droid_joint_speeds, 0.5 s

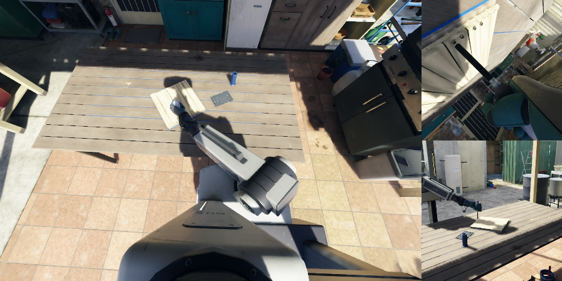R joints -44 61 4 -147 -22 53, 560 385 147, 99 -8 -6, 7 98 -21, 0, tips 36 65 101, 18 32 75, 5 29 74, -8 26 68, -20 27 69. Torso joints 690. Base. Camera 9 174 884, 36 1 -93, 3 -100 0

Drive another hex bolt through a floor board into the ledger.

[-0.09, 0.00, 0.010, 0.57, -0.19, -0.47, 1.00, -0.002, 0.000, -0.002, 0.000, 0.000, 0.000, 0.000, 0.000, 0.000, 0.000, 0.000, 0.000, 0.000, 0.000, 0.000, 0.000, 0.000, 0.000, 0.000]
